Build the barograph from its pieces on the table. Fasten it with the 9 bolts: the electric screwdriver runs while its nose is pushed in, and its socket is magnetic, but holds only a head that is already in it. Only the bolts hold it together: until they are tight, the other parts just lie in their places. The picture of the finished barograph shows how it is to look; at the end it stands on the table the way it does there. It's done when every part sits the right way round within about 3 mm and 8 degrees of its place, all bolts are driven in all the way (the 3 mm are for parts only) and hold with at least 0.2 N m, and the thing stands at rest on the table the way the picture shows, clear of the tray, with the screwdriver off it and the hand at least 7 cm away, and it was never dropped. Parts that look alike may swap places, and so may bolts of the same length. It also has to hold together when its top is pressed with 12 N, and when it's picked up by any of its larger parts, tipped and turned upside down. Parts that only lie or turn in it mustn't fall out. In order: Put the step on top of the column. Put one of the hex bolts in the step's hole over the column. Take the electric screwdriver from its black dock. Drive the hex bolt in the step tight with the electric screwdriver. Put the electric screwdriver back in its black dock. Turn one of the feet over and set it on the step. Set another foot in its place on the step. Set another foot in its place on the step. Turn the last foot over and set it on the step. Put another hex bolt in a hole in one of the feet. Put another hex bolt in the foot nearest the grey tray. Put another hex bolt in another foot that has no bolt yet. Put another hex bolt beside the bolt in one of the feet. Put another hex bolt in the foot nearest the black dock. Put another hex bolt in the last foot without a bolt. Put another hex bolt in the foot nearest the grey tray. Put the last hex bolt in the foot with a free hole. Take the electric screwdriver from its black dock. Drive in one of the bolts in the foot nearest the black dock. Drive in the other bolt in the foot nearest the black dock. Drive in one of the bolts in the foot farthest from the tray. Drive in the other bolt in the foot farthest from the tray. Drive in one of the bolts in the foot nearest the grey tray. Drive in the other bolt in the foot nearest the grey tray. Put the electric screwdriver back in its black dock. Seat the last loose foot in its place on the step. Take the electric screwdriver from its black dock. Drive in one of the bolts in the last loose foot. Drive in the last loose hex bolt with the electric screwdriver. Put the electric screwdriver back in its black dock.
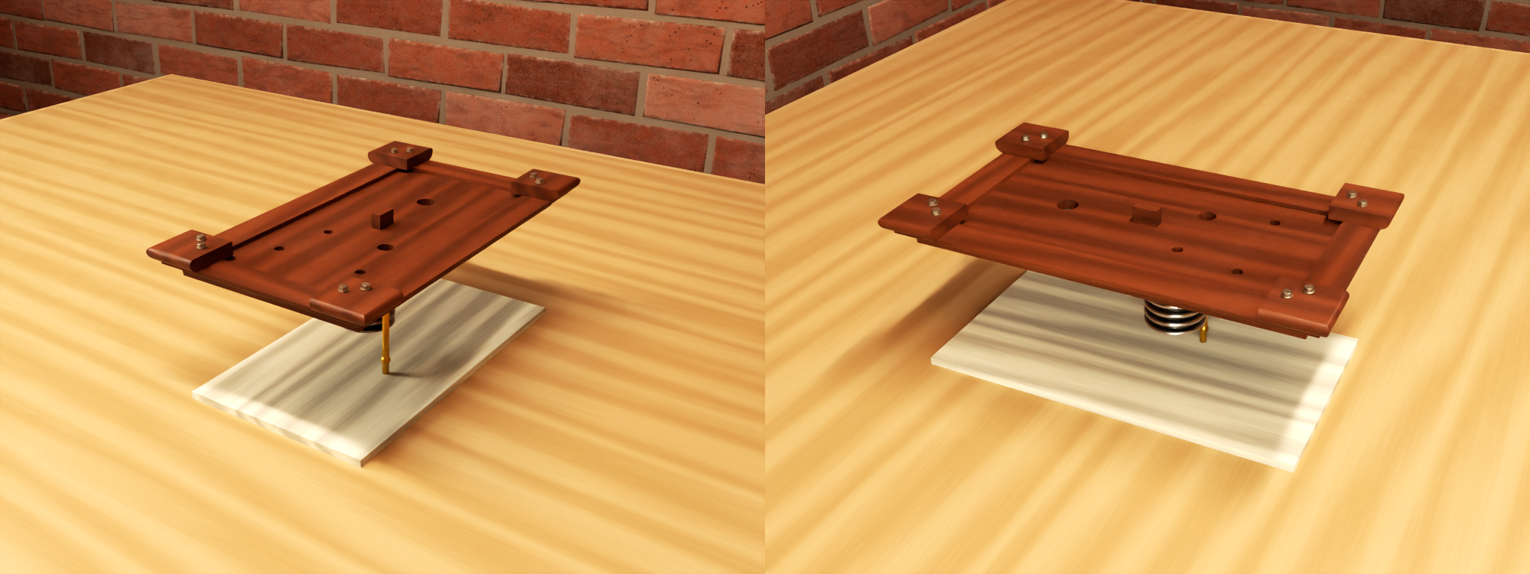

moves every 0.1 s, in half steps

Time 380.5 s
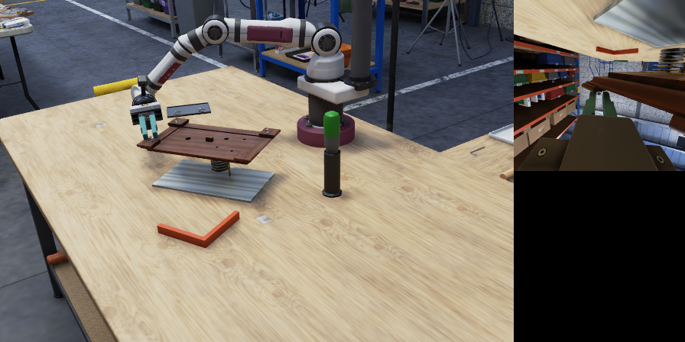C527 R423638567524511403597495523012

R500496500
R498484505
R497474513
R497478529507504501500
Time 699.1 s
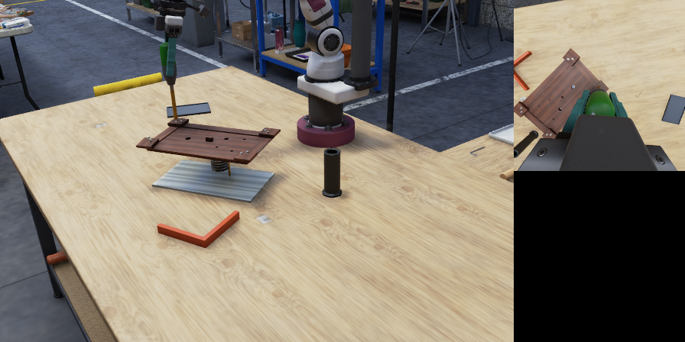C527 R434608595481598493469501595037

R500502500
hold
R502502499
R500502500
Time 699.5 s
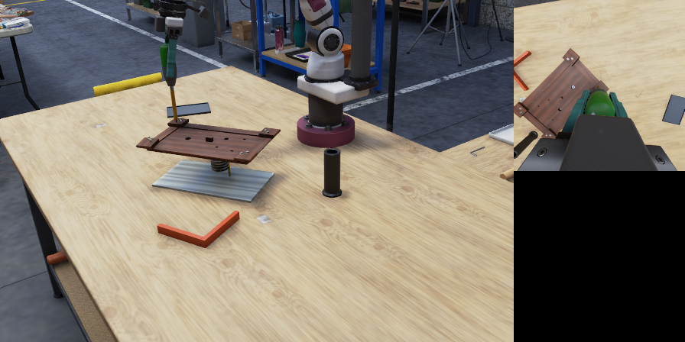C527 R434608595481598493469501595037

R501502502
hold
hold
R500504500
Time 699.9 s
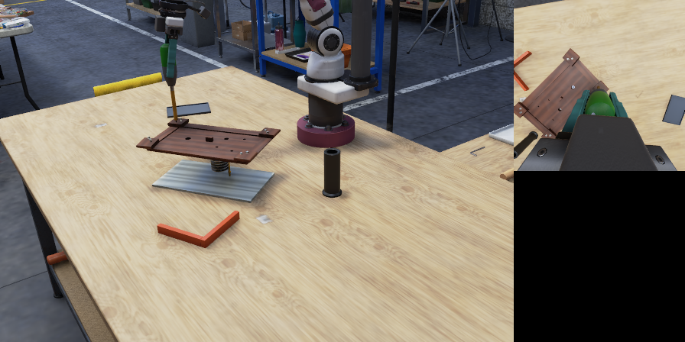C527 R434608595481598493469501595037

hold
R501504502
R501506502
hold
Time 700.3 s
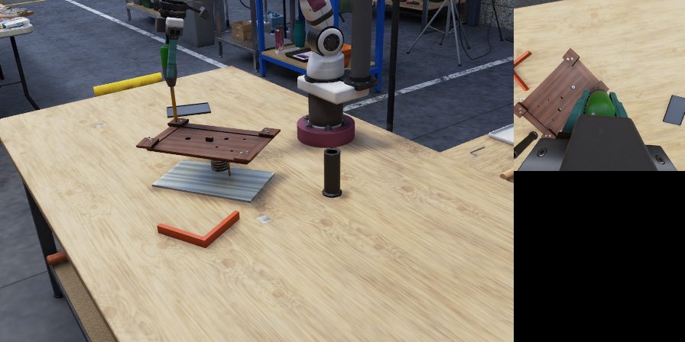C527 R434609596481598492469501595037

hold
hold
R500506500
hold
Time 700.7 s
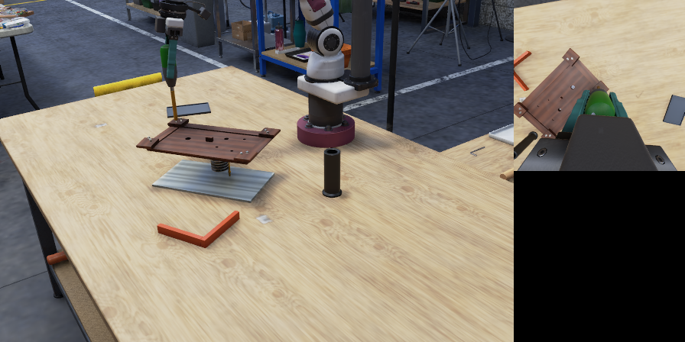C527 R434609596481598492469501595037

hold
hold
hold
hold
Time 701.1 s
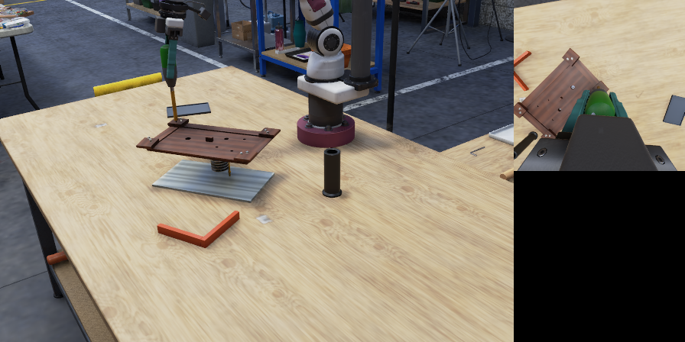C527 R434609596481598493469501595037

hold
hold
hold
hold
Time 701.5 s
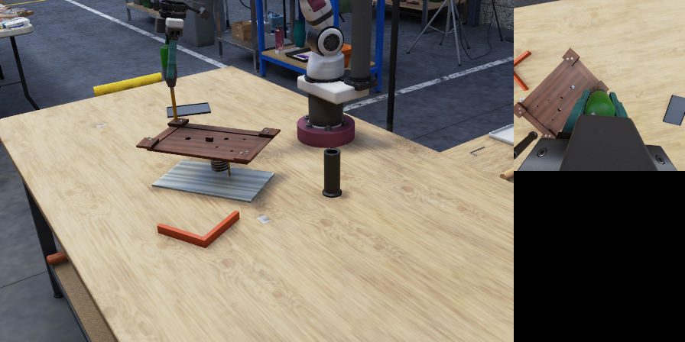C527 R434609596481598493469501595037

hold
hold
hold
hold
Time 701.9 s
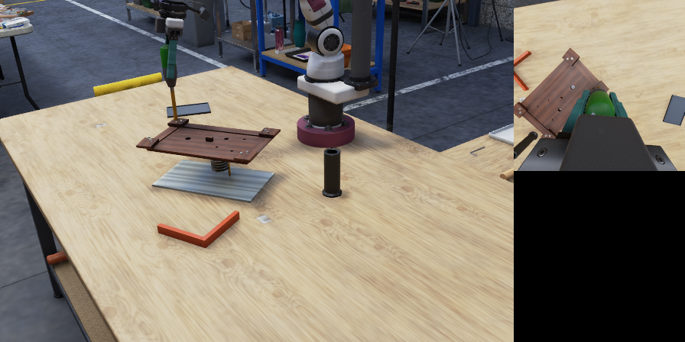C527 R434609596481598493469501595037

R498504501
hold
hold
hold
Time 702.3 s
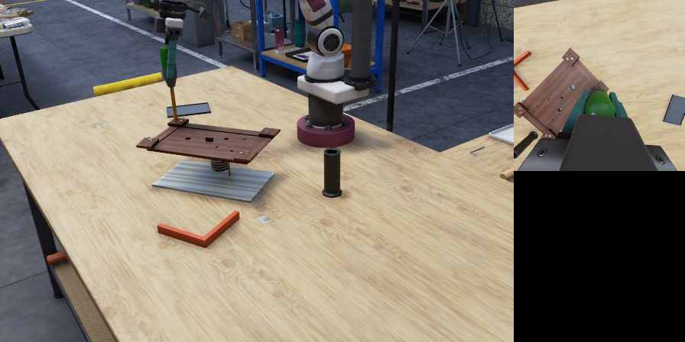C527 R434609596481598492469501595037

R500504500
hold
hold
hold
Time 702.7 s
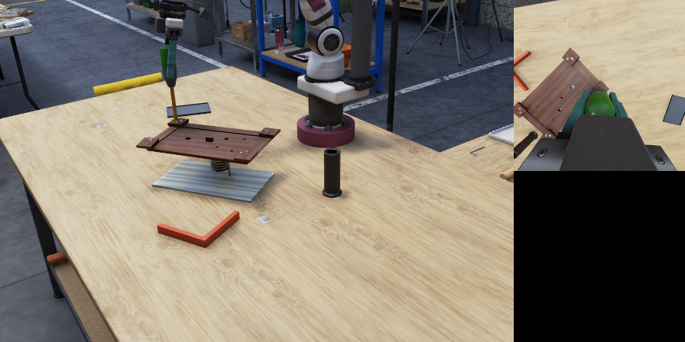C527 R434609596481598493469501595037

hold
hold
hold
R501504502
R503506501
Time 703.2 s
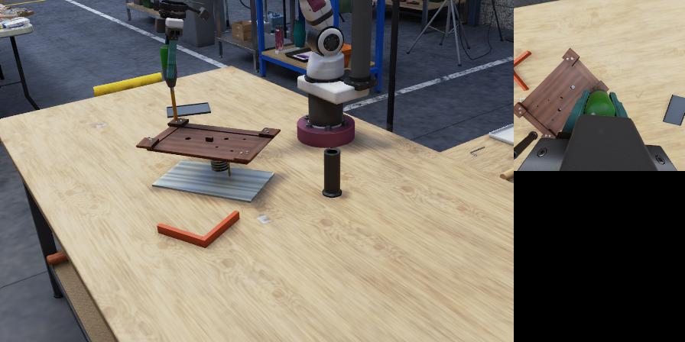C527 R434609596481598492469501595037

R502506499
R500506500
R500506500
R500506500
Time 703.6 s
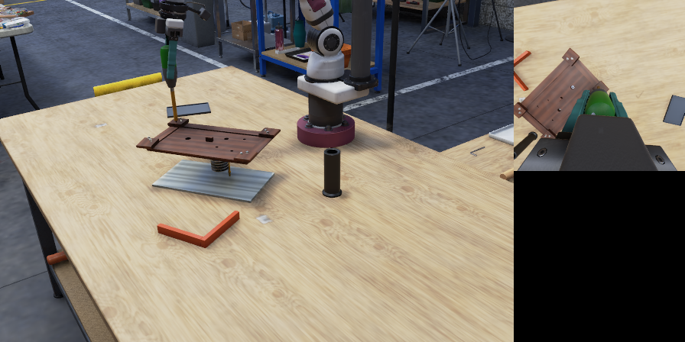C527 R434609596481598493469501595037

R500506500
hold
hold
hold
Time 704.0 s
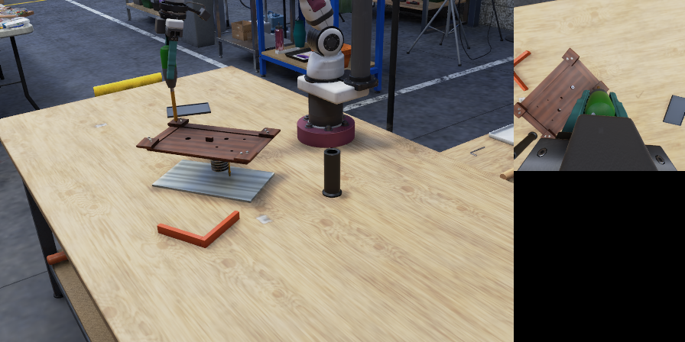C527 R434609595481598493469501595037

hold
hold
R500506500
hold
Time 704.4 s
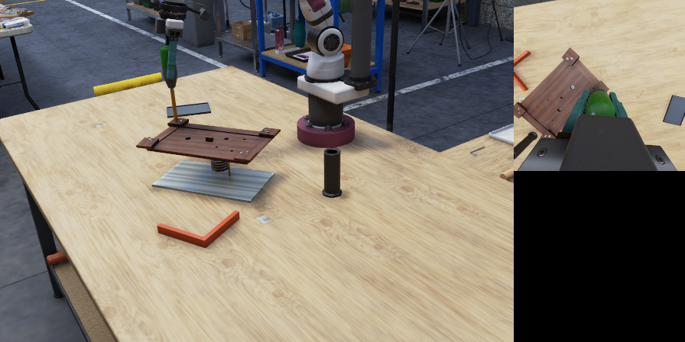C527 R434610595481598493469501595037

hold
R503506501
hold
R500506500
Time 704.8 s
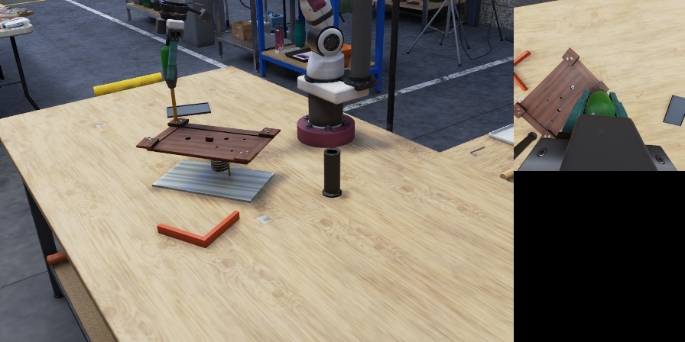C527 R434610596480598493469501595037

hold
hold
hold
R501506502
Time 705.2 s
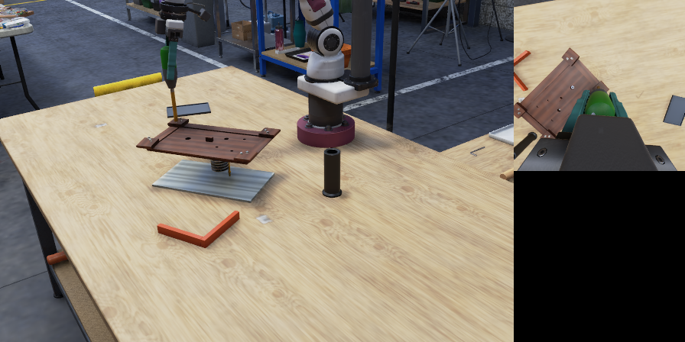C527 R434610595481598493469501595037

hold
R502506499
hold
hold
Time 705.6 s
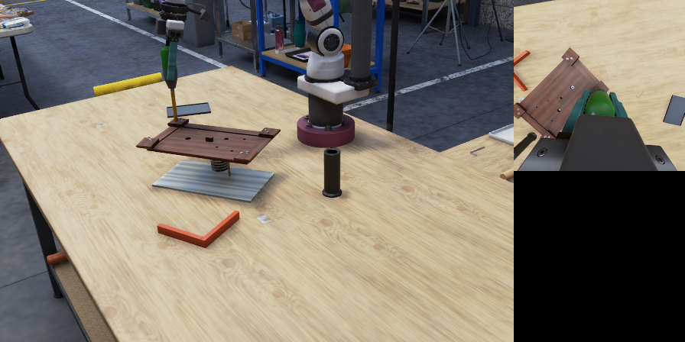C527 R434610595480598493469501595037

R500506500
hold
hold
hold
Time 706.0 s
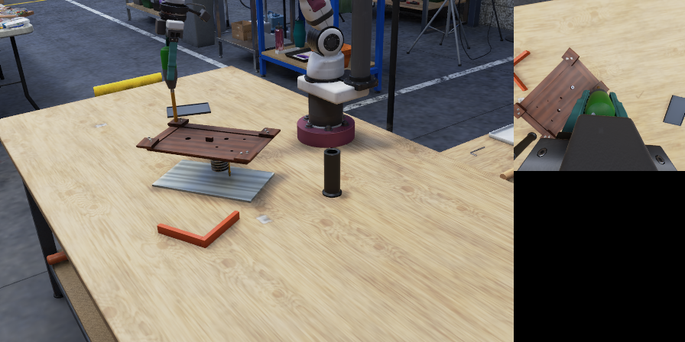C527 R434610595481598493469501595037

hold
R500506500
R500508500
hold
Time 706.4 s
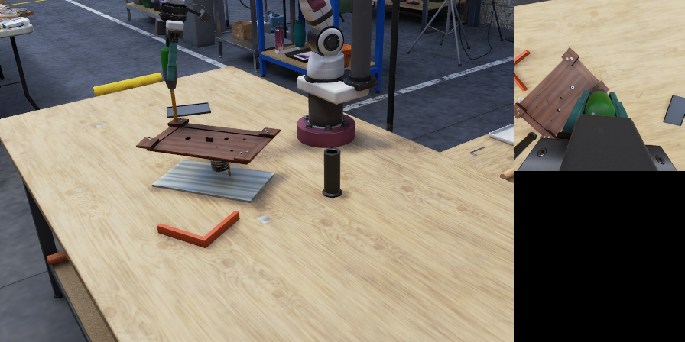C527 R434610595481598493469501595037

hold
R502506499
hold
hold
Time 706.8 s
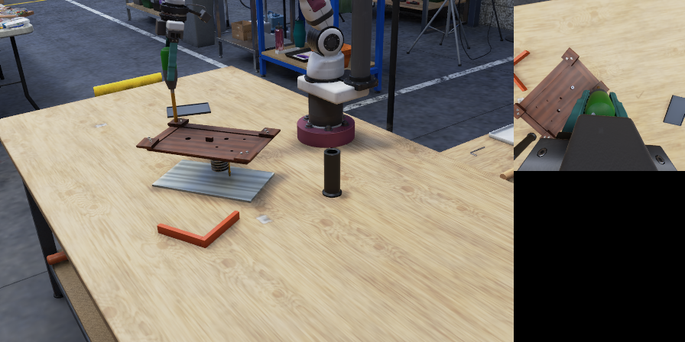C527 R434610595480598493469500595037

hold
hold
hold
hold
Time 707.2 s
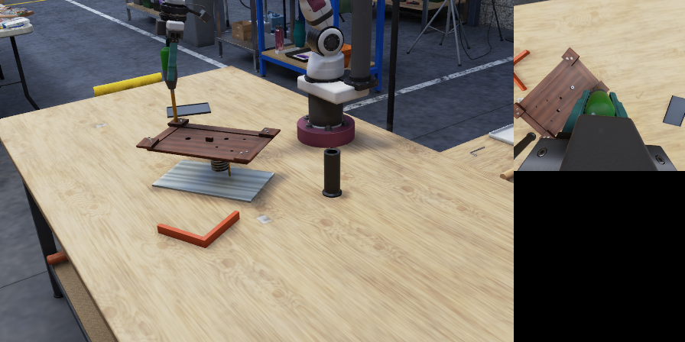C527 R434610595481598493468500595037

hold
R501506502
hold
hold
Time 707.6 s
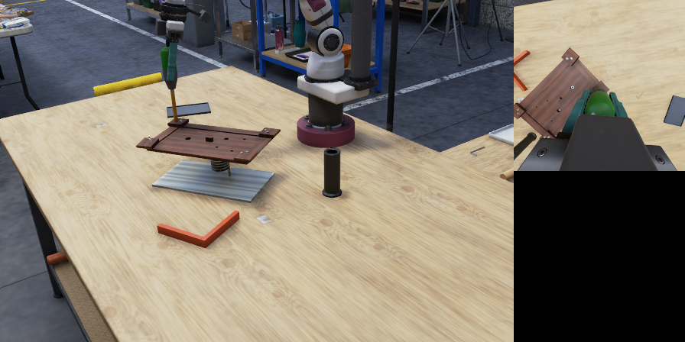C527 R434610595481598493469501595037

R500506500
hold
hold
R501506502
hold
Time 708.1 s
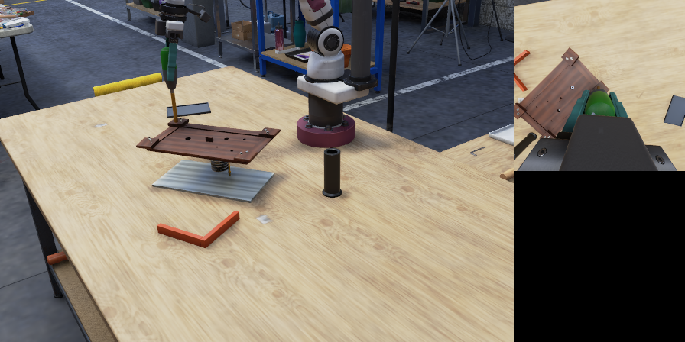C527 R434611595481598493469501595037

hold
hold
hold
hold
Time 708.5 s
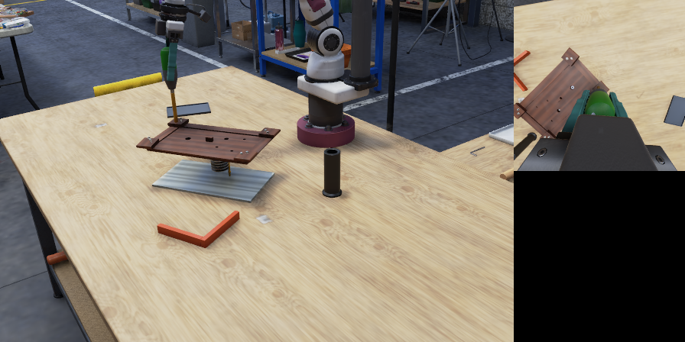C527 R434611596481598492469501595037

hold
hold
hold
hold
hold
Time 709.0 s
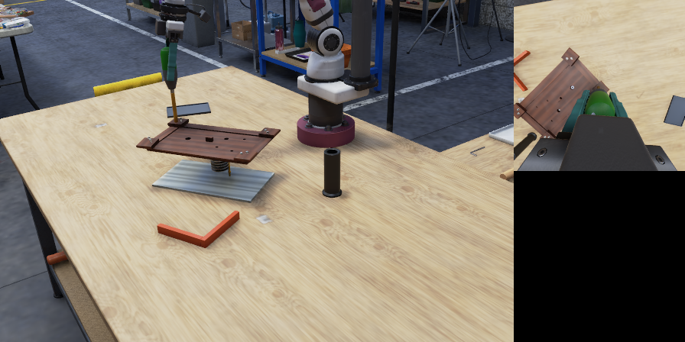C527 R434611596481598492469501595037

hold
hold
hold
hold
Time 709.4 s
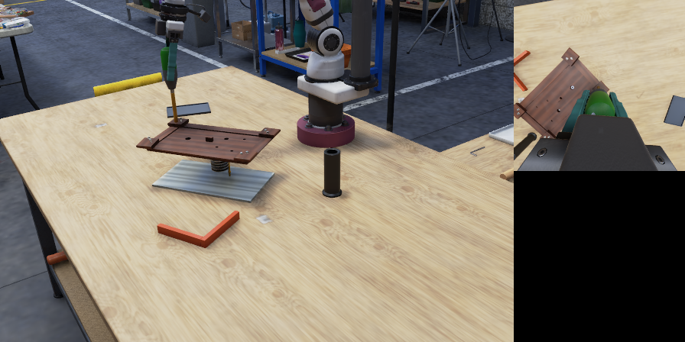C527 R434611596481598492469501595037

hold
hold
hold
hold
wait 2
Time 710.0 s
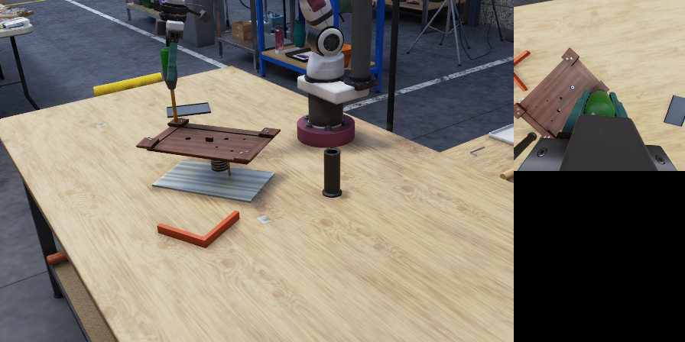C527 R434611596481598492469501595037

hold
hold
hold
hold
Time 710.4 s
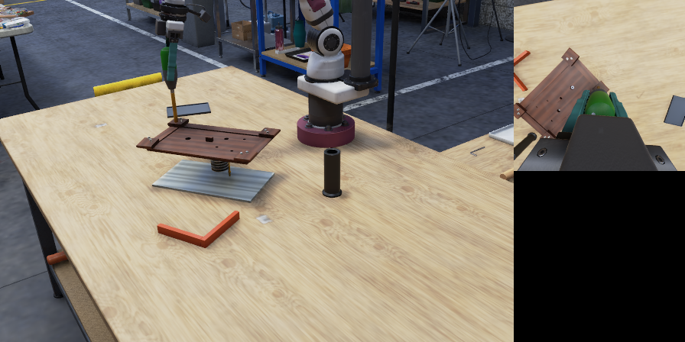C527 R434611596481598492469501595037

hold
hold
hold
hold
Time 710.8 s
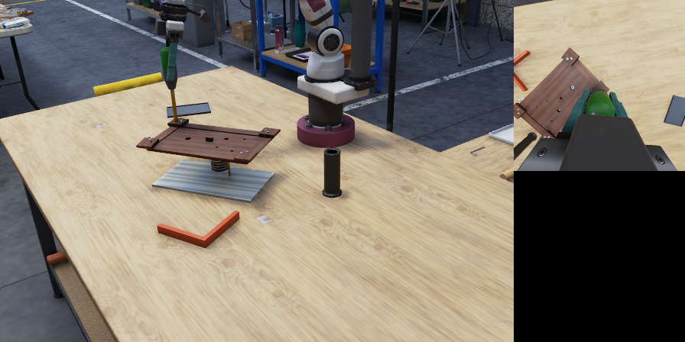C527 R434611596481598492469501595037

hold
hold
hold
hold
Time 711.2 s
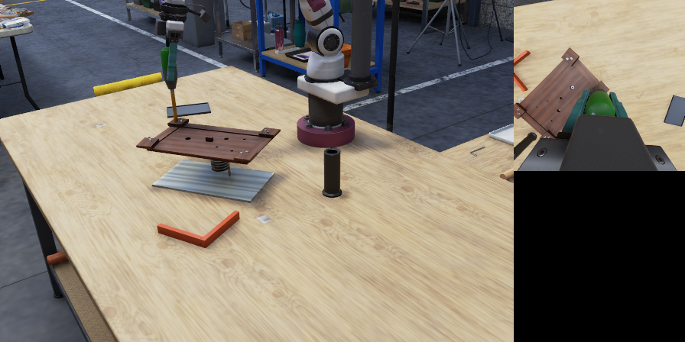C527 R434611596481598492469501595037

hold
hold
hold
R501500502
R502488499
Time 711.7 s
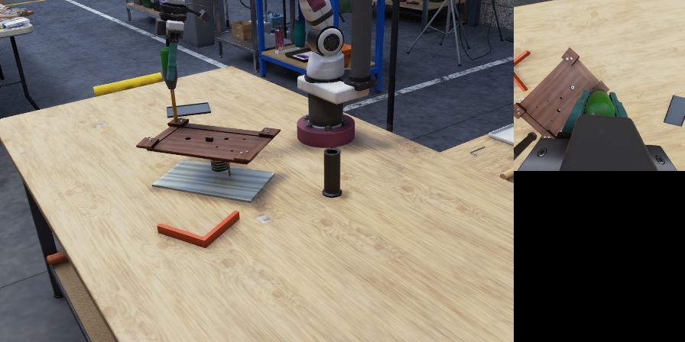C527 R434610596481598492469501595037

R502478499
R500470500
R504476500
R517488494
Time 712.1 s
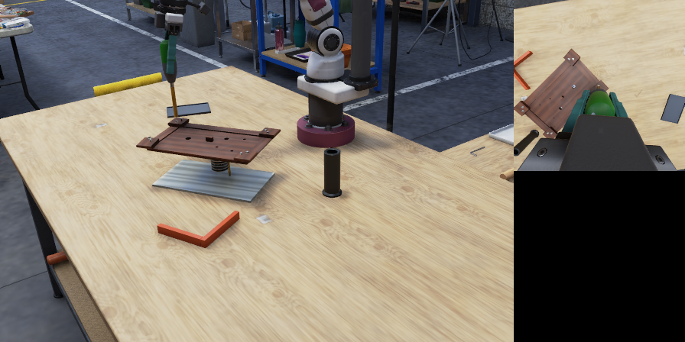C527 R435606596481598493469501595037

R518496491
R511498495
hold
R500498500
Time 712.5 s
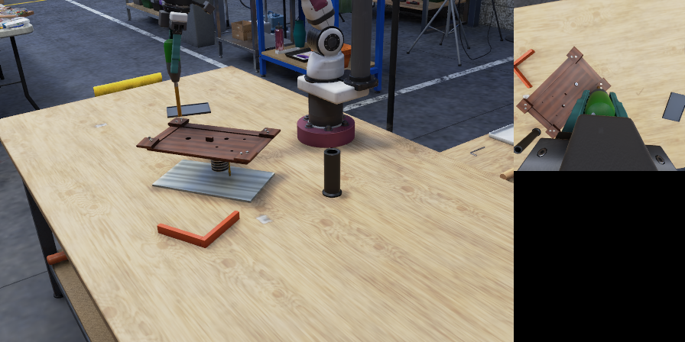C527 R437605594481598493469501595037

hold
hold
hold
hold
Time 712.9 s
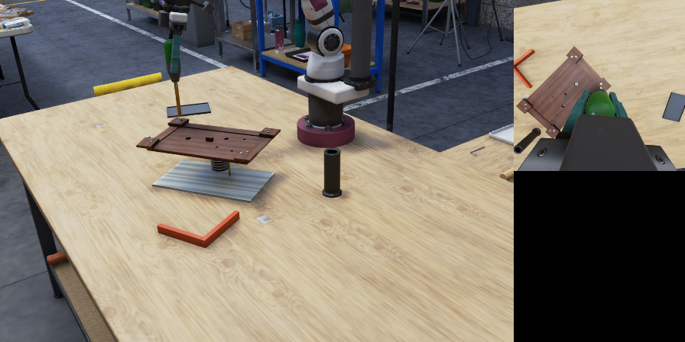C527 R437605594481598493469501595037

hold
hold
hold
hold
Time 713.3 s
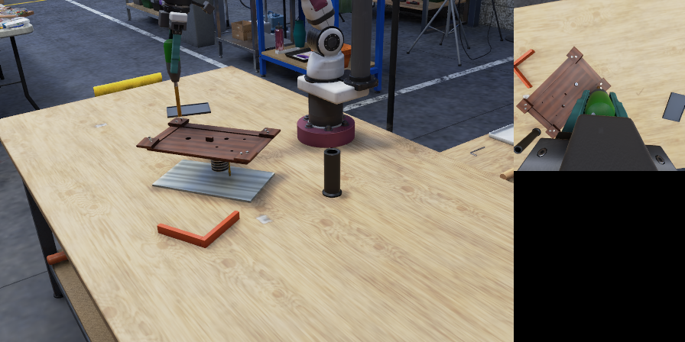C527 R437605594481598493469501595037

hold
hold
hold
hold
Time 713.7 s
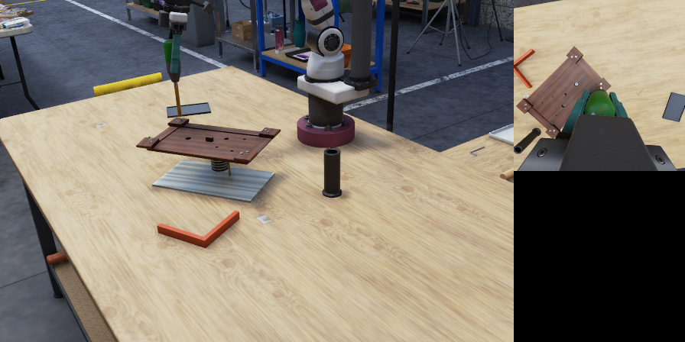C527 R437605594481598493469501595037

hold
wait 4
R499498503
R501500506
R501500511
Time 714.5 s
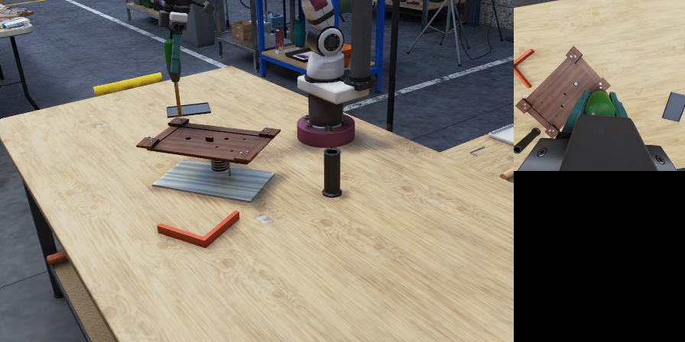C527 R437606595481598493469501595037

R501500511
R502502508
R503504505
R502506504
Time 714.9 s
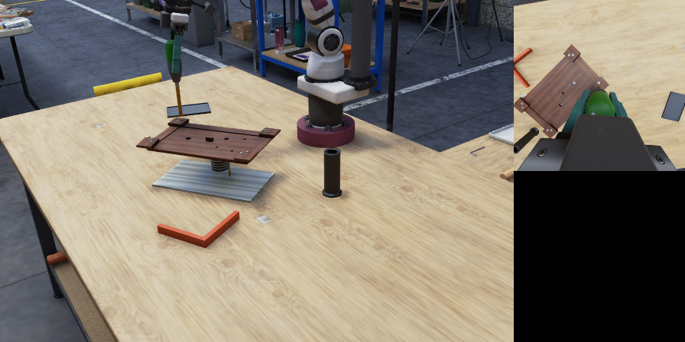C527 R438606597481598493469501595037

R501508502
R500506500
R500504500
R499504498
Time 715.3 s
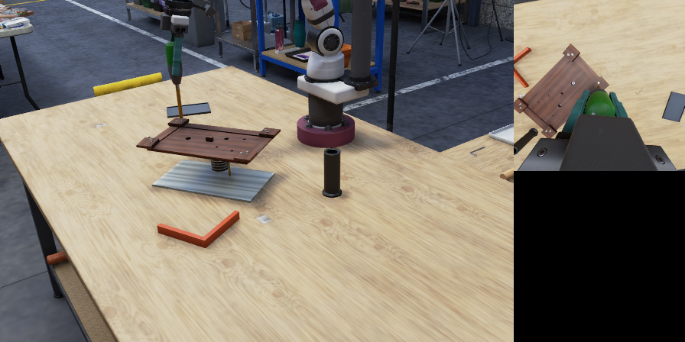C527 R438608597481598493469501595037

R499506498
hold
R500506500
R500508500
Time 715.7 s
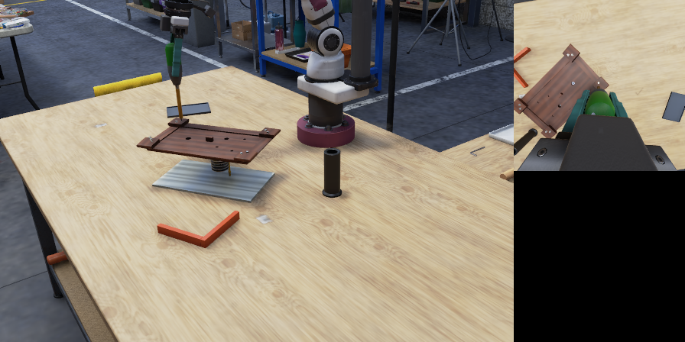C527 R438608597481598493469501595037

R501508502
hold
R501506502
R500508500
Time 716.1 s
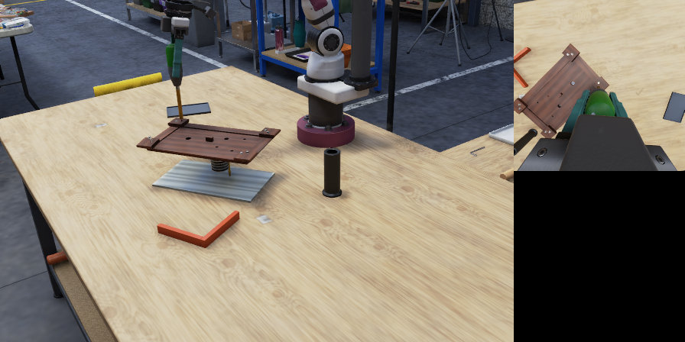C527 R438609597481598493469501595037

hold
hold
hold
R498506501
